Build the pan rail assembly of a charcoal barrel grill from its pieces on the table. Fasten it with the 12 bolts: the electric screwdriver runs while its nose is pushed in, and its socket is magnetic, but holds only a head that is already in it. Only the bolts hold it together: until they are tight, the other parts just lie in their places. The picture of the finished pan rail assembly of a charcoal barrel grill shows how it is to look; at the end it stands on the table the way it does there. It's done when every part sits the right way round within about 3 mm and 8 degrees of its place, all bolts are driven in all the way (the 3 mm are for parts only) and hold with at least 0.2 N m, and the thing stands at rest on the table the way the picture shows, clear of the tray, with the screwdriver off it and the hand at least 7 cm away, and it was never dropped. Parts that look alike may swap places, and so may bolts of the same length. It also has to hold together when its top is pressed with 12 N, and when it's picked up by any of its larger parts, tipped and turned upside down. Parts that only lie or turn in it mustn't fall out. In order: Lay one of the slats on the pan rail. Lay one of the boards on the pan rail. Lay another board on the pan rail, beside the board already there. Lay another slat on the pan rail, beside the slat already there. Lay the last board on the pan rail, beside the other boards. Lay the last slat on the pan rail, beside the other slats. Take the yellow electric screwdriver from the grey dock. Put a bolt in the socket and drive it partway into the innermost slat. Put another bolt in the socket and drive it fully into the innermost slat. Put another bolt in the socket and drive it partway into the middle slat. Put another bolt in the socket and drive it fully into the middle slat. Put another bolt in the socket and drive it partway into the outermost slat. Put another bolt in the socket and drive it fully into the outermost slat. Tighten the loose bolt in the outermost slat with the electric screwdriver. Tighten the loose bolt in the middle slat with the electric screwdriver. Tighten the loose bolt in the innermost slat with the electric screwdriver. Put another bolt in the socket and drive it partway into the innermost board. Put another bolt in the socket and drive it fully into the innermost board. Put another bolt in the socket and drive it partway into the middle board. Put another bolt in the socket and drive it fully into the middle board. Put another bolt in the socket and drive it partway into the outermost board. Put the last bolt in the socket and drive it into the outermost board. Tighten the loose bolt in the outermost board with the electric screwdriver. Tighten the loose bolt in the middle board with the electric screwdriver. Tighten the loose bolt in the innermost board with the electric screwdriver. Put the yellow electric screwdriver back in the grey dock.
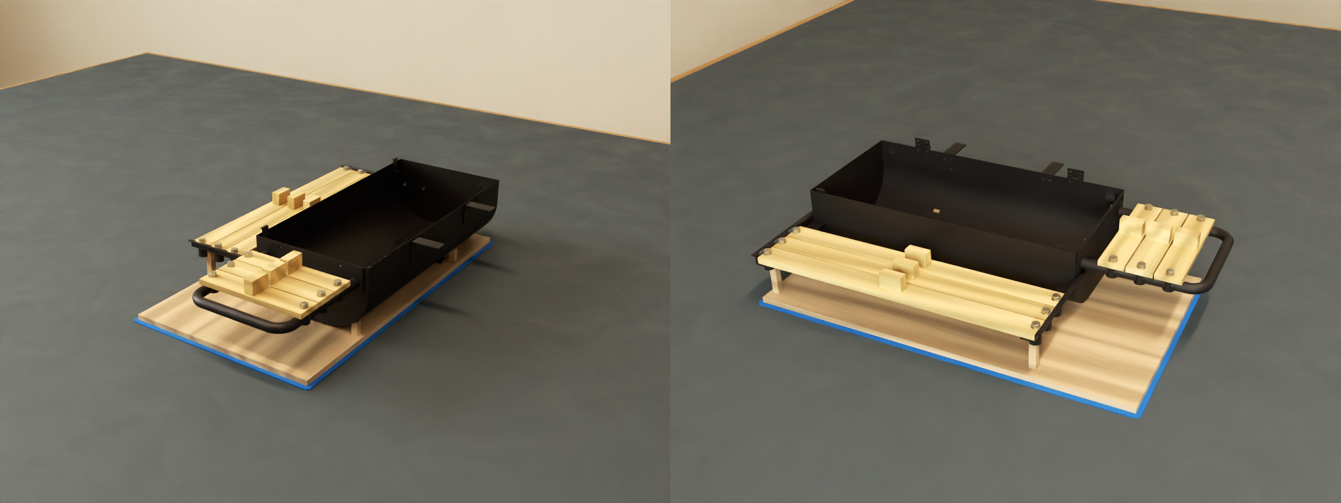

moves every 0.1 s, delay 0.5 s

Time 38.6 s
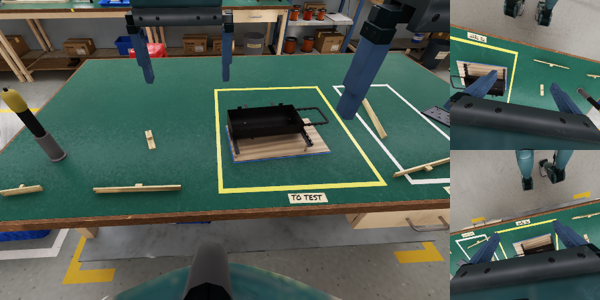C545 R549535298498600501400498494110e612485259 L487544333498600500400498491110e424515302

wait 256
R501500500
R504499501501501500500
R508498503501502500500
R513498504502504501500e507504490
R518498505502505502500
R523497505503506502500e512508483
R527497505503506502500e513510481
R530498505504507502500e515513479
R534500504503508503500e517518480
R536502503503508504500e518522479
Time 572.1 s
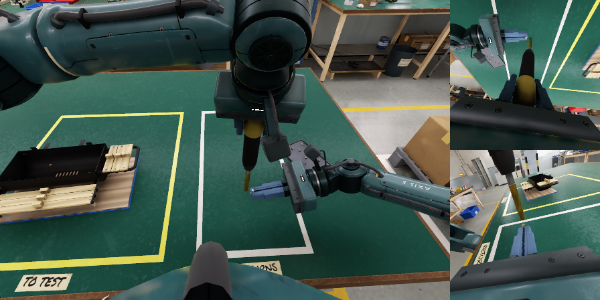C545 R518609323404527494494502600002e621572277 L514565325503590544400499508035e438526308

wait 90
R498500500
R496500501
R494500500
R494500500
R495499499
R495499499
R497499500
R498498500
R500496501
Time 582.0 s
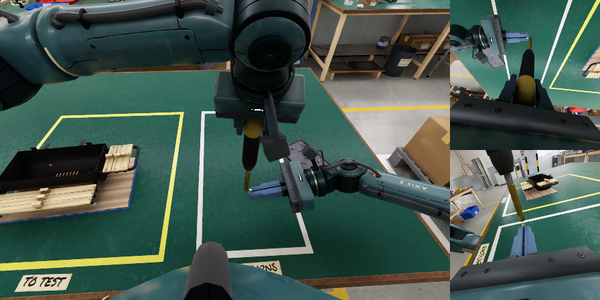C545 R517610323404527494494502600002e621572277 L514565325503590543400499508035e438526308

R500496500
R500500500
hold
hold
hold
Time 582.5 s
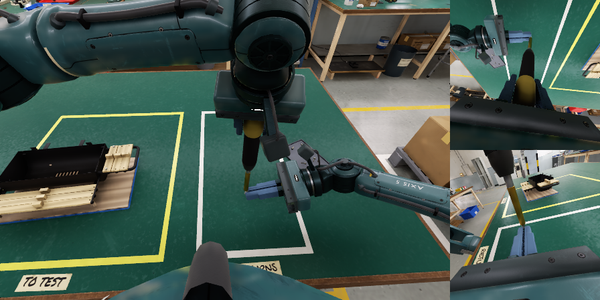C545 R515609323404527494494502600002e620573278 L514565325503590543400499508035e438526308

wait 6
R500499500
hold
R498499499
R498498499
R498498500
R498498500500500498500
R499498500501500496500
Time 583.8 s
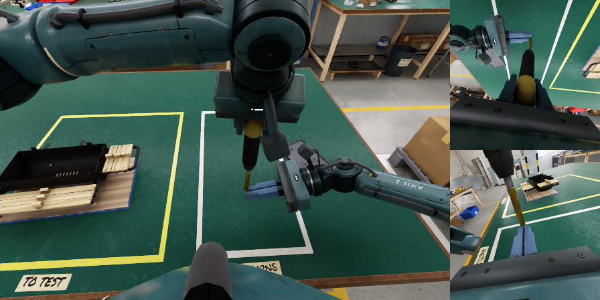C545 R515609323404527494494502600002e620573278 L514565325503590544400499508035e438526308

R500498500501500494500
R502498501501500492500 L501500500
R502498500500500490500
R502498500500500490500
R502499500500500491500
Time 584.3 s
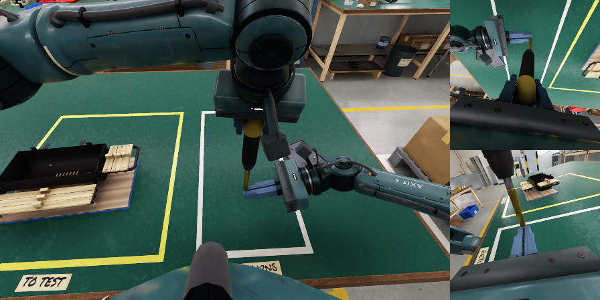C545 R514609323405529494494502600002e620572279 L514565325502590543400498508035e438526308

R502499500501500493500
R501499500501500496500
hold
hold
hold
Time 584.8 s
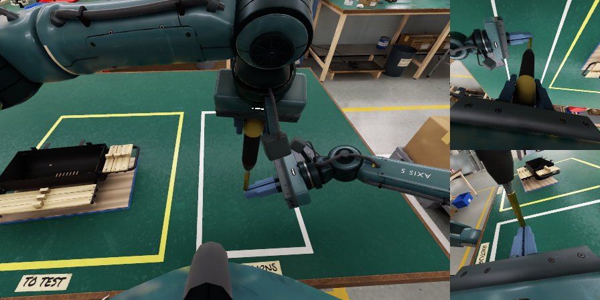C545 R514608323411545494495502600002e621565282 L514564325502590544400499508035e438526308

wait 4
L500500500500502500500
L501500500500506500500
L501500500500511500500
L501500499500516500500
L501499499500519499500
L501499499500519499500
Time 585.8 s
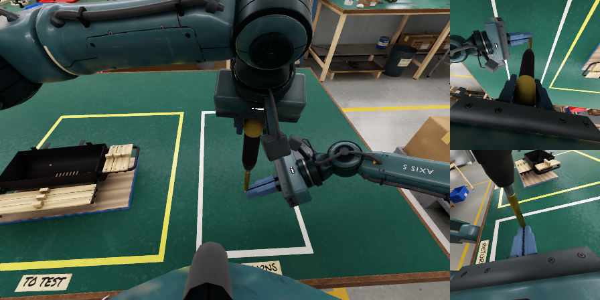C545 R515608323413550495495501600002e621563283 L514565325502590544400499508035e438526308

L502499499500519500500
L502499499500519500500
L502499499500519500500
L502499499500519500500
L502499498500519499500
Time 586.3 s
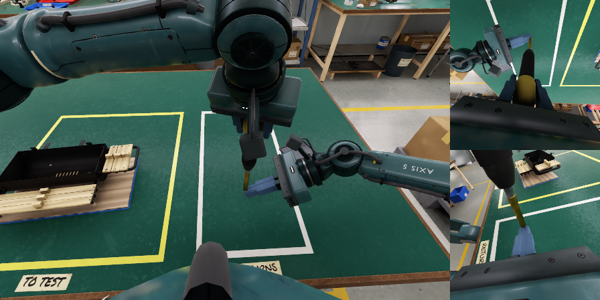C545 R515608323413549495495501600000e621563283 L514565325512590542404499529035e434528307

L502499498500519499500
L501499498500519499500
L501499499500519500500
L501499498500519500500e494504499
L501499498500519499500
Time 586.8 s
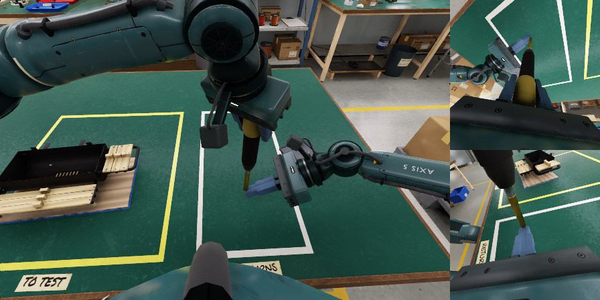C545 R515608323413549495495501600000e621563283 L515565325525590535420499560035e428532307

L501499498500519500500
L501500498500519500500
L501499498500518500500
L500500498500515499500
L500500498500512500500
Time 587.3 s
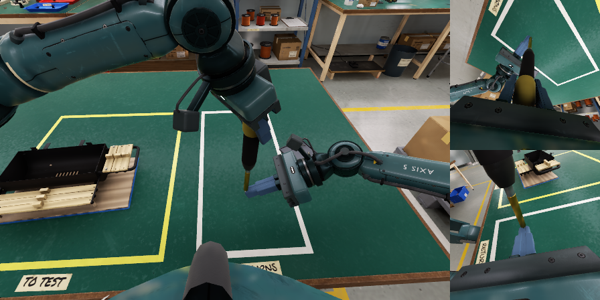C545 R515609323413549495495501600000e621563283 L516565324536590524445499584035e424536306

hold
L500499500500502500500
hold
hold
hold
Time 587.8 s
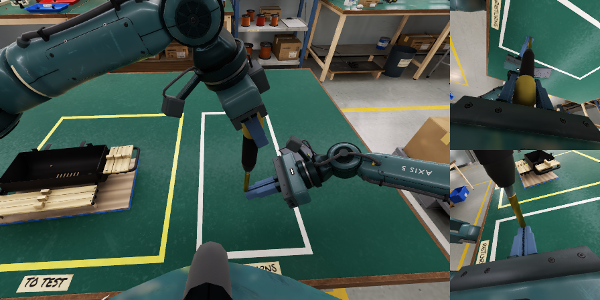C545 R515609323413549495495501600002e621563283 L516566324542590512475500597035e423539306

hold
hold
hold
hold
hold
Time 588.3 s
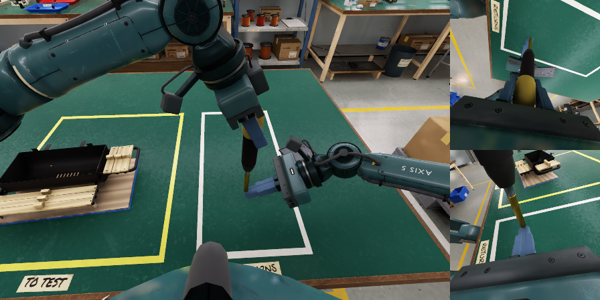C545 R515609323413549495495501600000e621563283 L516566324543590509480499598035e424540306

hold
hold
hold
R500501500500500500514
R500500500500500500509
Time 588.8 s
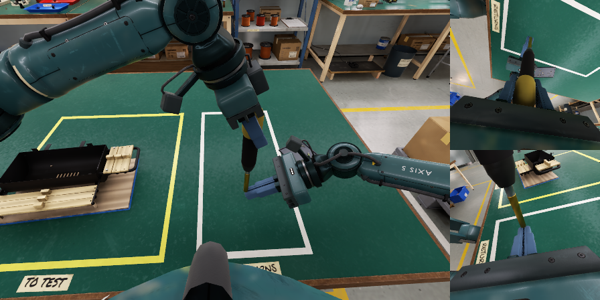C545 R515609323413549495495501600001e621563283 L516566324543590509480499598035e423540306

hold
hold
hold
hold
L500498500
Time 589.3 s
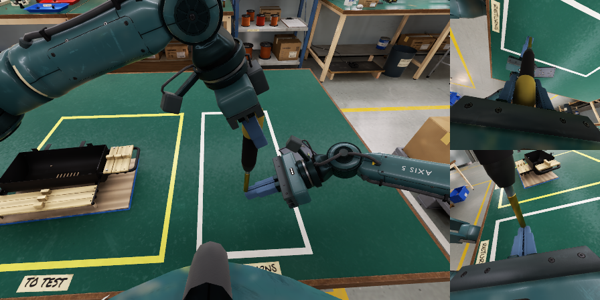C545 R515609323413549495495501600005e621563283 L516566324543590509480499598035e424540306

R505500500 L499492500
R510501500 L496485501
R519501503501499496500 L484485504
R526502508503498492500 L469490509500499500500
R532504515507497485500 L456495511
R536507520510495478500 L452498512500499500500
R538507523511494475500 L450499513
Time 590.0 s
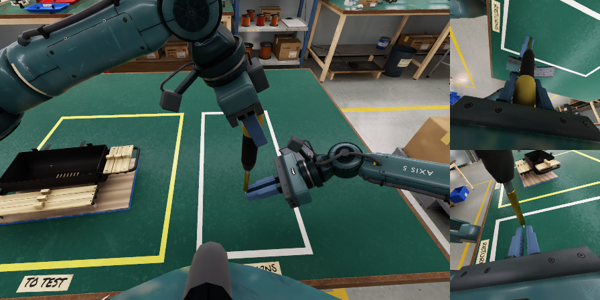C545 R516609323413549495495501600008e621563283 L516564324543590509480500598035e424539306

R538506524511495474500 L450499514500499501500
R539505523511494474500 L451499513500498500500e469502480
R540504523510494474500 L453500513500498500500
R541503523509493474500 L452500513
R541503523508492473500 L451500514
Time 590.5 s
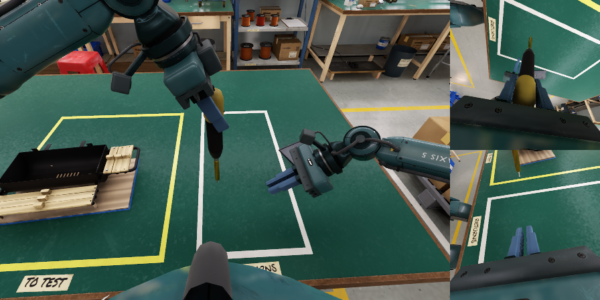C545 R531611330428569497488492599008e624557282 L497560328543590510479499598035e411540301

R540501524507492473500 L451499514500499500500
R539501524506492473500 L452499513500498500500
R540501525505492473500 L452499512
R540502525504492473500e486491517 L453500512
R536503523504492476500 L453501513500499501500
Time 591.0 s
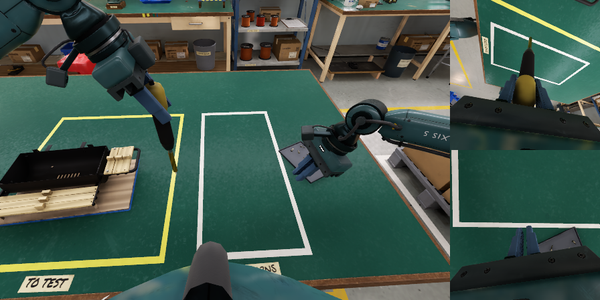C545 R551615342466594506470483594008e622550286 L472561335543590511477499597035e395543290

R530504519503493479500 L455501513500498500500
R520511512502496486500 L463503510
R509516506501498493500 L472507507500499500500
R503517501 L483512504
R500513500 L493513502
